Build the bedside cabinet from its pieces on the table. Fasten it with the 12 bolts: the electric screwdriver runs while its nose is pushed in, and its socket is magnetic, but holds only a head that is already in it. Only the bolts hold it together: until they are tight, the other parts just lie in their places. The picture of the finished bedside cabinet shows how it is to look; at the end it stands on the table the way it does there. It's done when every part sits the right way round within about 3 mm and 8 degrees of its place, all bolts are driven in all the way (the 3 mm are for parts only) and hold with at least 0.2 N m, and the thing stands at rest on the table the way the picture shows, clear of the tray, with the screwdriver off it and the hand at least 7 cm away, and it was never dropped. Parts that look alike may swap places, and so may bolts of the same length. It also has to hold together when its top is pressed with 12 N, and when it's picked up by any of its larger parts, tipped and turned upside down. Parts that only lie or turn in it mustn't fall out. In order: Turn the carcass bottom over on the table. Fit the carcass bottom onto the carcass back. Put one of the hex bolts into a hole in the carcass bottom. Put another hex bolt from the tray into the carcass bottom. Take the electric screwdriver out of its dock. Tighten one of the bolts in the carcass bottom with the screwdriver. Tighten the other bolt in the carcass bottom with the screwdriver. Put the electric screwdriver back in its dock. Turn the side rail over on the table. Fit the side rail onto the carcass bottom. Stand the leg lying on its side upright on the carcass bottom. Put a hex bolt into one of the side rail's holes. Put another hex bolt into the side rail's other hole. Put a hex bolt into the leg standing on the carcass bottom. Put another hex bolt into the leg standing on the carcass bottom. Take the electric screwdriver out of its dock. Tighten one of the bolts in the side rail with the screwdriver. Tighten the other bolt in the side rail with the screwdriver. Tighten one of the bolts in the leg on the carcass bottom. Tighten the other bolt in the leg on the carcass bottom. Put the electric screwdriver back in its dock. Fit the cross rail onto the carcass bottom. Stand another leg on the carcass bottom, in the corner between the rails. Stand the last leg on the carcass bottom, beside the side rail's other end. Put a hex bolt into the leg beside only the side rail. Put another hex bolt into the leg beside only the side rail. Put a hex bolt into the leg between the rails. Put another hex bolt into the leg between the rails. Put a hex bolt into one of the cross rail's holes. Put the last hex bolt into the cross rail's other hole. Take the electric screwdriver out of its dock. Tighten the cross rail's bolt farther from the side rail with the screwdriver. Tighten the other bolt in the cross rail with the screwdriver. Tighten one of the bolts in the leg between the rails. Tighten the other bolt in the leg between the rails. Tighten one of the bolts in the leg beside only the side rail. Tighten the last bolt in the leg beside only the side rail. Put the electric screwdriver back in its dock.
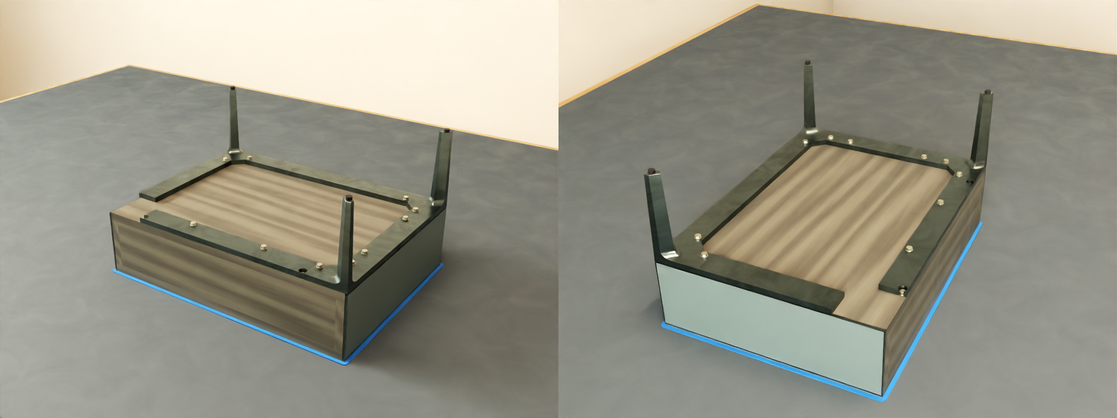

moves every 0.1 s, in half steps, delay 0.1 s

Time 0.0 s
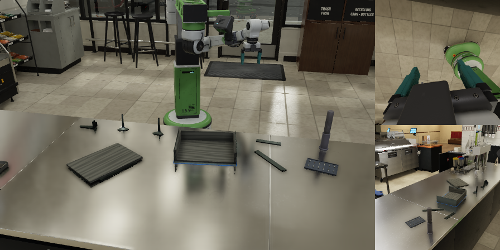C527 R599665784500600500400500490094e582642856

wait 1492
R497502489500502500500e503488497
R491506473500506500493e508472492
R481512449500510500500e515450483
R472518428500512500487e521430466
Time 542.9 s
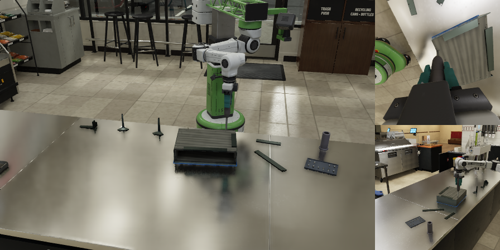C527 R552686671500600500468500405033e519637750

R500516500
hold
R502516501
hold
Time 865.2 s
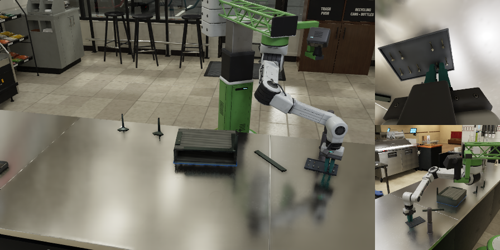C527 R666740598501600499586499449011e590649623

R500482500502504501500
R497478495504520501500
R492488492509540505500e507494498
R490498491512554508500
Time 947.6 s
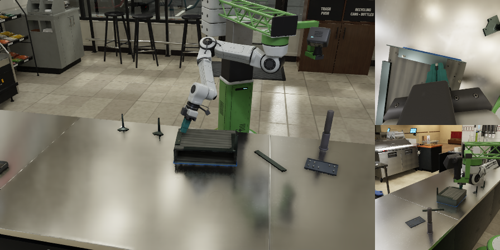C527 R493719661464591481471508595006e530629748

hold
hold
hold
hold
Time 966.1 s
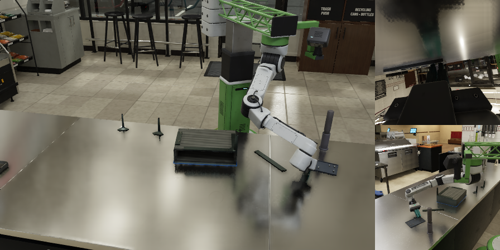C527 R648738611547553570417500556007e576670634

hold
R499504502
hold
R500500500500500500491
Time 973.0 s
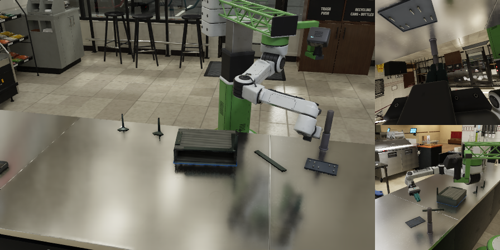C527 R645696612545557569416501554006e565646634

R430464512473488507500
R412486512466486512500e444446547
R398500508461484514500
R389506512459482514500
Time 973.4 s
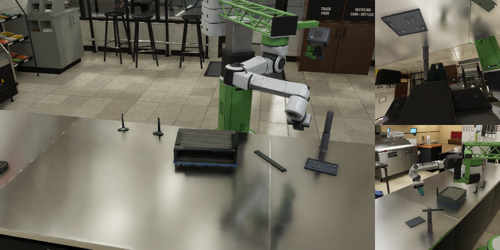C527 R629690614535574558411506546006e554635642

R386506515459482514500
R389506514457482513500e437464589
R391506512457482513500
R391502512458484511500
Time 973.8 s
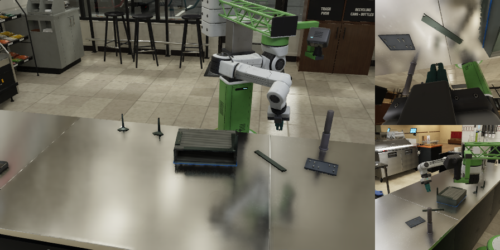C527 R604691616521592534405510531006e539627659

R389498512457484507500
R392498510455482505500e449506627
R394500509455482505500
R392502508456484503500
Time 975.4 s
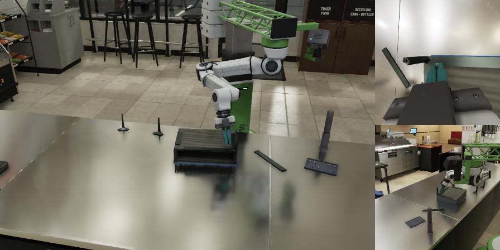C527 R548716622514591461401512491006e525659730

hold
hold
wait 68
R501502502
R501506502
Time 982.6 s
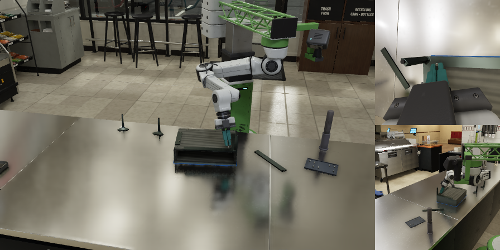C527 R548717621514591461401512491006e525660729

R502508501
hold
R500502500
hold
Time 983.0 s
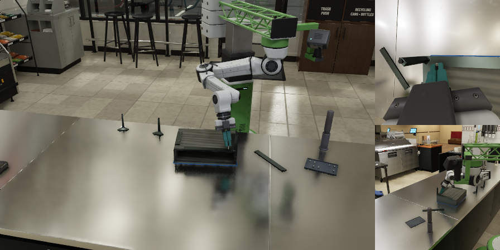C527 R549718622514591461401512491006e525661729

R499502502
R498504501
hold
hold
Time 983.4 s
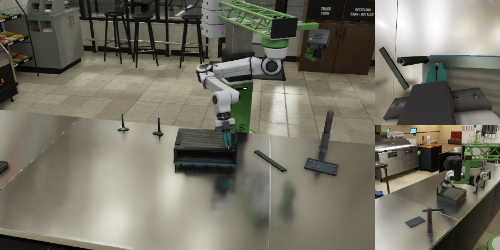C527 R548719622515591461401512491006e526662730

hold
hold
hold
hold
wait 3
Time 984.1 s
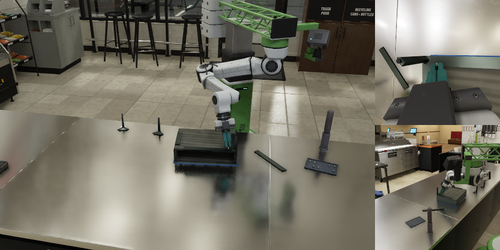C527 R548719622515591461401512491006e526662730

hold
hold
hold
hold
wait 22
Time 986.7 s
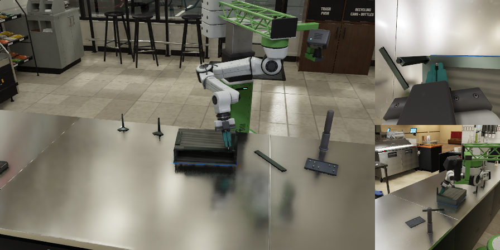C527 R548719622515591461401512491006e526662730

hold
hold
hold
hold
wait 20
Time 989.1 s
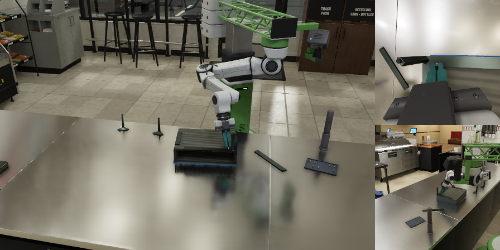C527 R548719622515591461401512491006e526662730

hold
hold
hold
hold
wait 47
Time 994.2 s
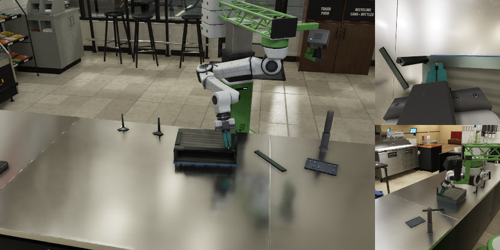C527 R548719622515591461401512491006e526662730

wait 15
R500500500
R500502500500500500514
R500502500500500500505
hold
hold
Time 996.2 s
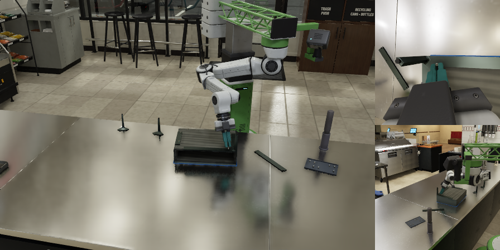C527 R548720622515591461401512491006e526662730

R502496501
R504480501
R504462501
R501440502
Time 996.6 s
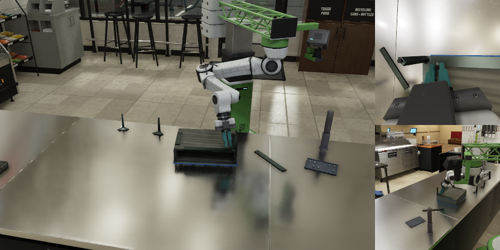C527 R549718622515591461401512491011e525661730

R502424501
R504410499502500501500e489434493
R509406496504500501500
R526418497511504499500
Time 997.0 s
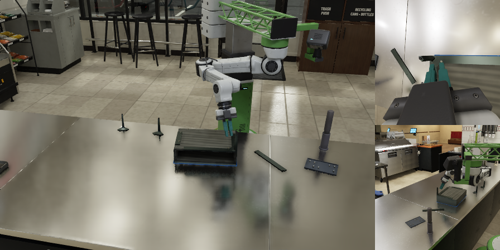C527 R549702622514591461401511491011e524651729

R542440499519508499500
R567468497529510500500e495428420
R589486493538512498500
R600498490542516499500
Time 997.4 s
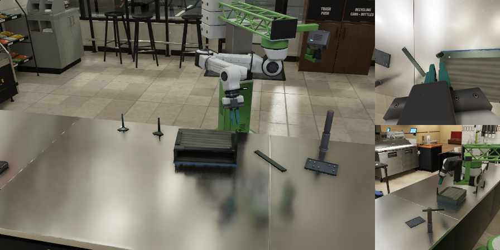C527 R559689622513595473401513498011e522636718

R604502491544516499500e520450365
R603498493544516497500
R603496493542516497500
R608494492543516495500e548480374
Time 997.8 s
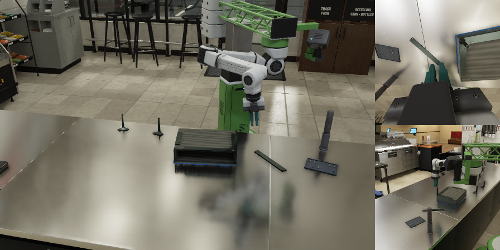C527 R581689620512599504402512514011e526625689

R610494492543516493500
R609496494544516491500
R608496498542516491500
R610494499540516488500e561520413
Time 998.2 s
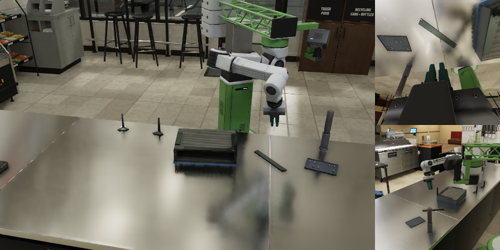C527 R605688618519592534405509529011e538623663

R611494497541516486500
R612492491541516486500
R609494488541516486500
R596508489537514487500e561546442
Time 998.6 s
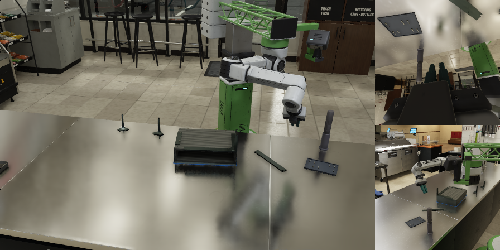C527 R629686617532576557410506543011e552629645

R581524491530512489500
R562538494523510492500
R545554495516508494500
R526574497509504496500
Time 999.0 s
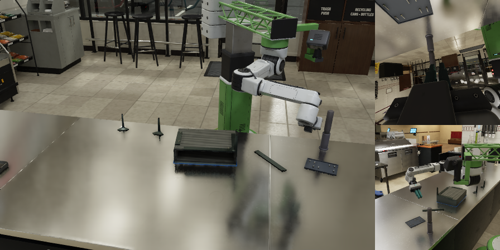C527 R647691615543557570414501551011e564640635

R513590499505502497500e519556493
R503600503
R499604504
R498602501
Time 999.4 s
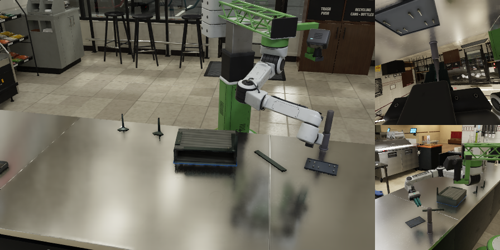C527 R651709615545553572415500553011e568653633

R496594499e519548499
R496574499
R500550500
R500530500
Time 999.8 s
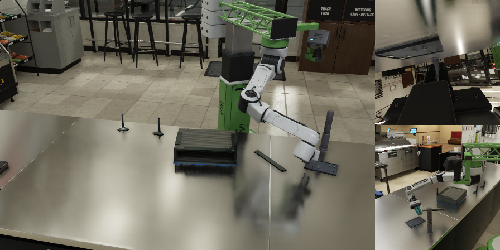C527 R650730615545553572415500553011e572665633

R498520499
hold
R499502502
hold
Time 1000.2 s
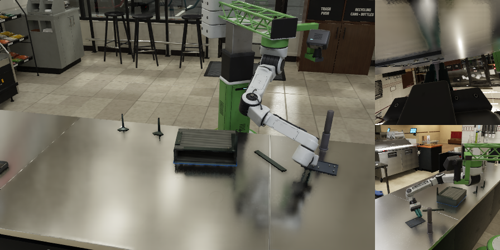C527 R650735615545553572415500553011e573668633

hold
hold
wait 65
R504502509
R509504521500502500500
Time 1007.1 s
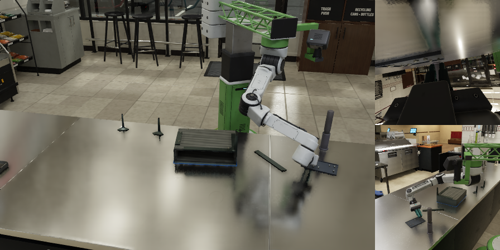C527 R650735615545553572415500553011e573668633

R510508525
R511508522500502500500
R508508515
R504508507
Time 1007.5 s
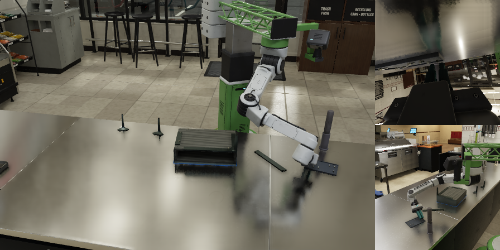C527 R652736620546553571416500555011e571669634

R501506502
R502502501
hold
R500500500500500500497
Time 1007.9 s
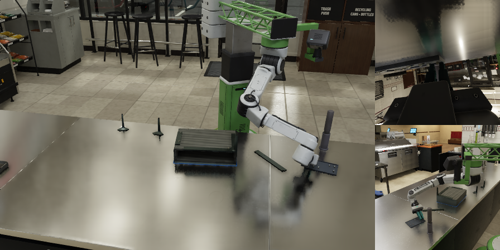C527 R653737621546553571416500555011e571670635

hold
hold
hold
hold
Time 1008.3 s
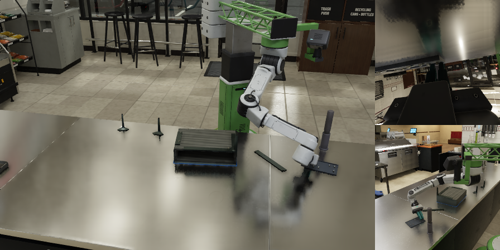C527 R653738621546553571416500555007e571670635

hold
R500500500500500500504
hold
hold
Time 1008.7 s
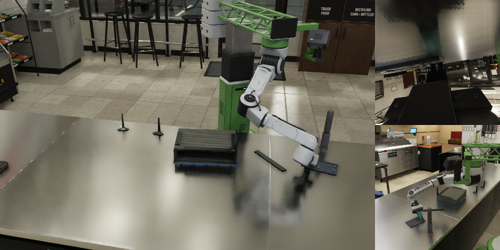C527 R653738620546553571416500555006e571670635

R499500502
R499502502
R500504500
R500504500
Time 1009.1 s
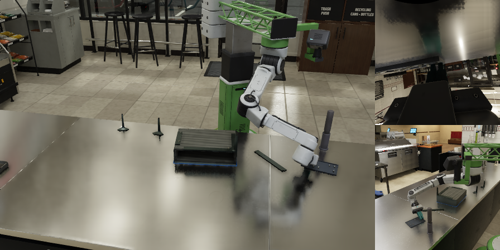C527 R653738621546553571416500555007e571670635

hold
R499502502500500500490
hold
hold
hold
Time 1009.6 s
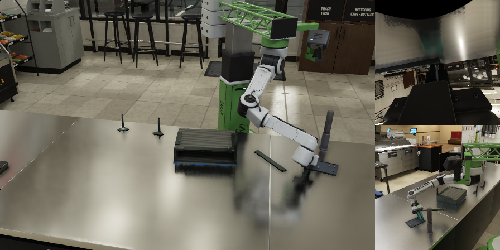C527 R653738621546553571416500555007e572670635

hold
hold
hold
hold
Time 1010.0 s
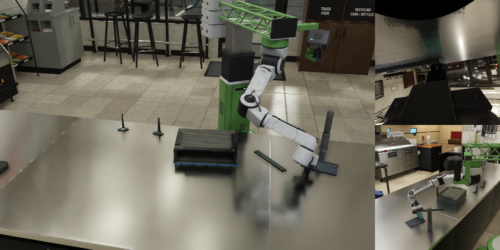C527 R653738621546553571416500555005e572670635

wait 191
R500500500500500500514
R500500500500500500505
hold
R500490500
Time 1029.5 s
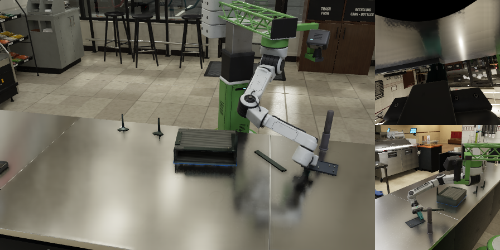C527 R652738621546553571416500555005e572670635

R500476500500502500500e490478499
R490462491500512500493
R481458472499528502500
R482478474500526500500
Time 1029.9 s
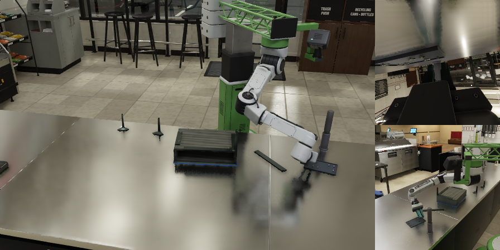C527 R651733619551553568420500560019e569667635

R491506487500514500500
R501522496
R501518498
hold
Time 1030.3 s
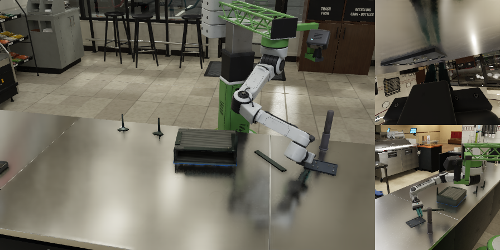C527 R650734616557553562426500568011e564667638

R500502500
hold
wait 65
R503500505
R508504517500498500500
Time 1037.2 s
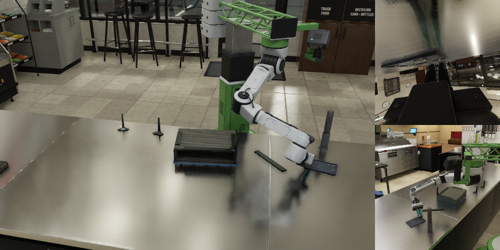C527 R650735616557553562426500568011e565668638

R512506526500496500500
R510508523500494500500
R507510519
R508510510
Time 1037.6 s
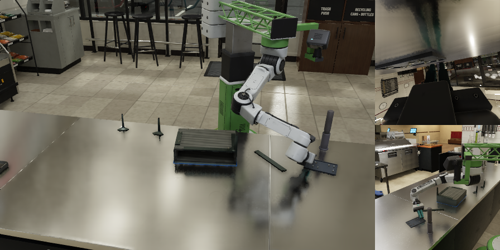C527 R652736620556553564424500566011e565669638

R505508505
hold
hold
R500500500498500499503
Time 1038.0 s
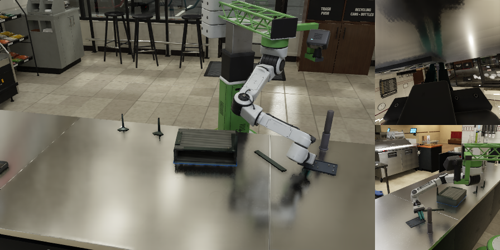C527 R653738622555553564424500565011e565670639

R500500500500500500503
R500500500500500500503
R500500500500500500503
R499500502500500500497
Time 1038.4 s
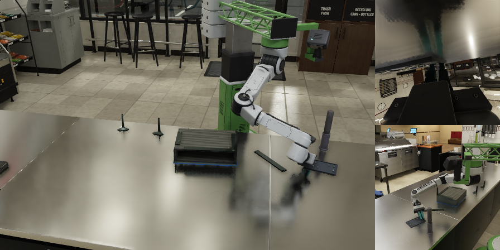C527 R653738622556553564424500565013e565670639

hold
hold
R500498500
R500498500500500500503
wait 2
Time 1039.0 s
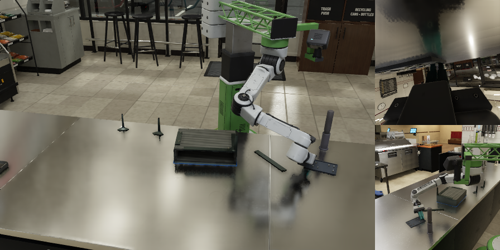C527 R653738622555553564424500565007e565670639

R500500500
R500502500
R501504498
R501504498
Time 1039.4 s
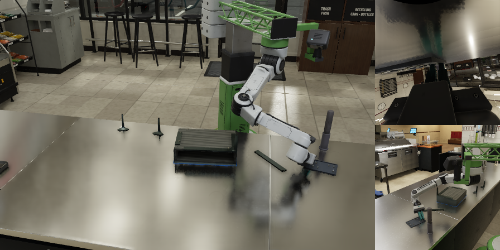C527 R653738622555553564424500565009e565670639

R500502500
hold
R500502500500500500491
hold
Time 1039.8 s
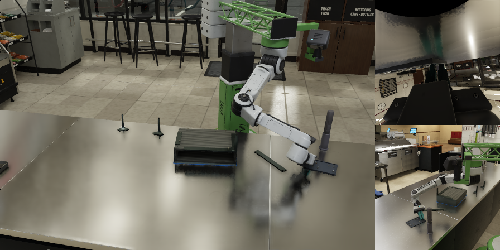C527 R653738622555553564424500565009e565670639

hold
hold
hold
hold
hold
